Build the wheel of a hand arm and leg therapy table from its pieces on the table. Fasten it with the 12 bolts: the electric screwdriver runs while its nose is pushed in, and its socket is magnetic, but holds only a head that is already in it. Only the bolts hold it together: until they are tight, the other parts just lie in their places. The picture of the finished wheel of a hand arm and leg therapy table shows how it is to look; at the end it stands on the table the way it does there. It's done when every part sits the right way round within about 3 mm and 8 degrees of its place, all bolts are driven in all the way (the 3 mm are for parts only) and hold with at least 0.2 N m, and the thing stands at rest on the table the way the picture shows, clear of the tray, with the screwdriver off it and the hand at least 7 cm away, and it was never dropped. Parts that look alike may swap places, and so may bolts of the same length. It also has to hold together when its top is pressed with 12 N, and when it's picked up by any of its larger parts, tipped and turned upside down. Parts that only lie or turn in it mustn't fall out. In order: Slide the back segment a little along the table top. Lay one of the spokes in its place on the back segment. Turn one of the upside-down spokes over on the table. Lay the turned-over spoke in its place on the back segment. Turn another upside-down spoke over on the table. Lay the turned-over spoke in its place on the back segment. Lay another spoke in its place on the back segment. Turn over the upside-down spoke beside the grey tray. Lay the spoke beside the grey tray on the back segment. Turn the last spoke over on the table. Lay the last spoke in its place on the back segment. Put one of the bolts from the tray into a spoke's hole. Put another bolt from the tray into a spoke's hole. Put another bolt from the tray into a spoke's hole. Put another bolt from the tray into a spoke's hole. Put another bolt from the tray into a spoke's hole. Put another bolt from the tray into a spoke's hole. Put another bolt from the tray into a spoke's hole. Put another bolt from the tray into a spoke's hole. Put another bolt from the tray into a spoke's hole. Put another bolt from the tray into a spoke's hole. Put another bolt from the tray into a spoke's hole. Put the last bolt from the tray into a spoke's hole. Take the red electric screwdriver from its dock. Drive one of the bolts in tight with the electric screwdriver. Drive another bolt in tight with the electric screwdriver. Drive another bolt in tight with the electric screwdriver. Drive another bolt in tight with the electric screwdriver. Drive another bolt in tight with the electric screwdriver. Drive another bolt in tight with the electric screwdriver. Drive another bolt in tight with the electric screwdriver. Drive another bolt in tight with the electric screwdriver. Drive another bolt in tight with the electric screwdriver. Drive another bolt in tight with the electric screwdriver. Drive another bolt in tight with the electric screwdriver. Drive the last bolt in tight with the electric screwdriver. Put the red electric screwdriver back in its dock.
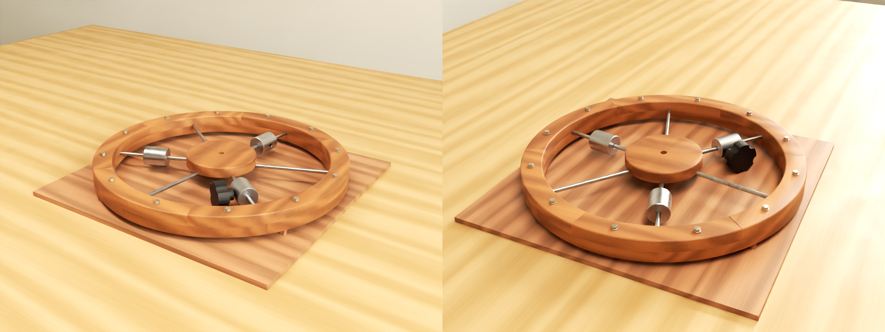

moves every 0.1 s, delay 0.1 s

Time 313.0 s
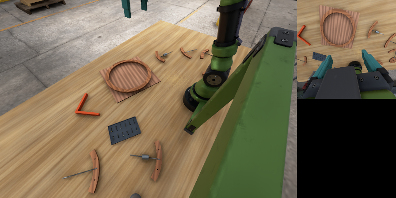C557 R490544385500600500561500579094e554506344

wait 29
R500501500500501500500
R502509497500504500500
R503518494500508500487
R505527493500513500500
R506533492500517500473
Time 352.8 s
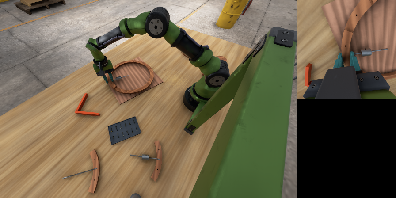C557 R441626363500600500590499544026e511539348

R500501500
hold
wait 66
R500496498
R500488494
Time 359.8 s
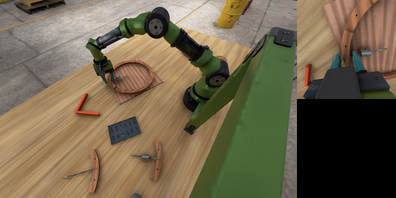C557 R441626363501600500590499544038e511539348

R501482483501499501505
R503481469502499501500
R504484458503499500504
R505489452503498500500
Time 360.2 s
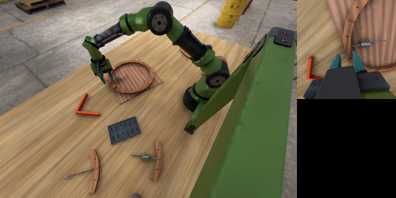C557 R442619351500600503589499545042e514533341

R506492450503498500500
R506493450502498500500
R505495449502498500504
R503496448502498501500
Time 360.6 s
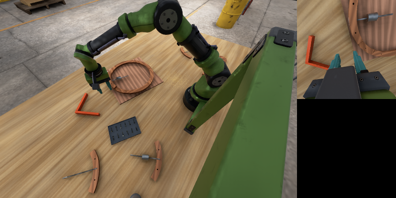C557 R444616329499600507588498547042e517528329

R502496447502498500500
R500496447502497500500
R499496446502497500500
R499496447502498500500
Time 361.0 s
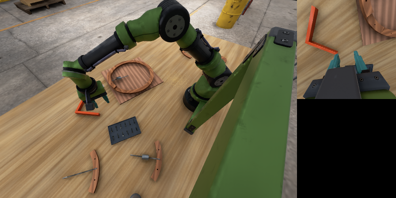C557 R445614308498600510586496550046e516530318

R498497447501498500500
R497499447500497500500e491519481
R496500446499497500500e487524486
R494501448498497500500e485530486
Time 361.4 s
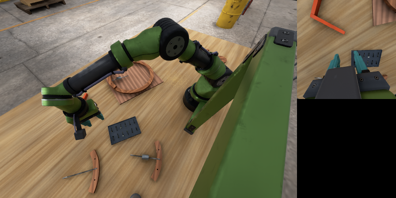C557 R443613282498599511584496554046e513538309

R495501449497497499500e487533483
R498500452495497499500
R500500460494497499500e494526485
R501500471493497499500
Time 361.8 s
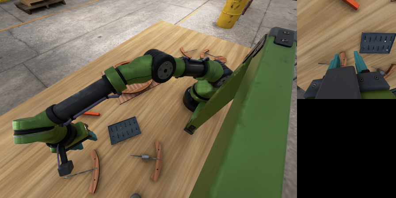C557 R442613264499600506582497557046e509552301

R500500484495498500500
R500500492
R500500498499500500500
hold
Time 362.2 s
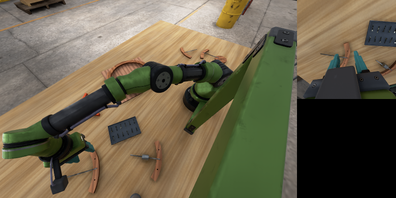C557 R443613257499600500580500559046e508554300

hold
hold
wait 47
R501504500
R501512499
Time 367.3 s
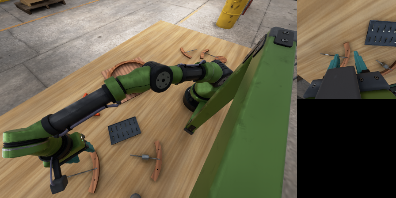C557 R443614258500600500581500559046e508554300

R502520499500501500503
R503528500500502500500
R502530500500502500496
R501526499
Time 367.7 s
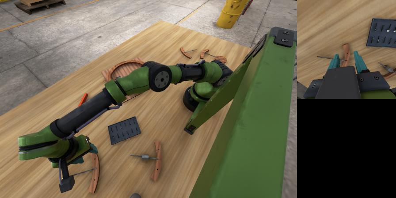C557 R444625257500600500582500558047e507555301

R500519499500500500492
R500513500
R500508500
R500505500
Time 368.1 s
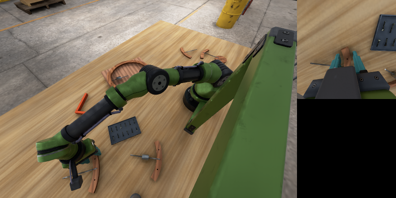C557 R444631257500600500582500558039e506558301

R500503500
R500502500
R500502500
hold
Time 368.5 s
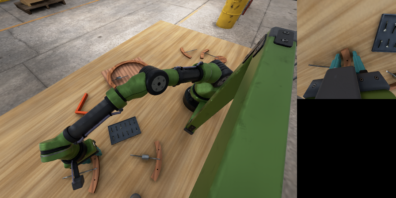C557 R444632257500600500582500558039e506558301

hold
R500499500500500500461
hold
hold
hold
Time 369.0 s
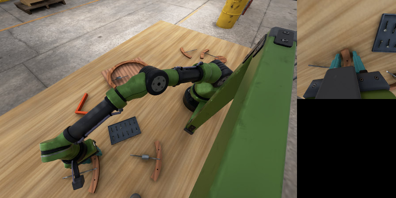C557 R444632257500600500582500558031e506558301

hold
hold
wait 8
R505500499500505500500
R512501499500511500500
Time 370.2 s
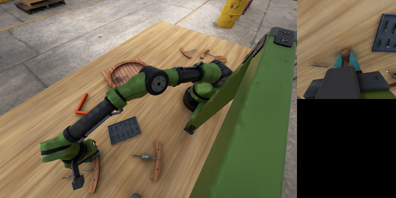C557 R445632257500600500583500555023e506557301

R517501498500515500500
R520501497500517500500
R521501496500518500500e505482506
R521501497500519500500e503486509
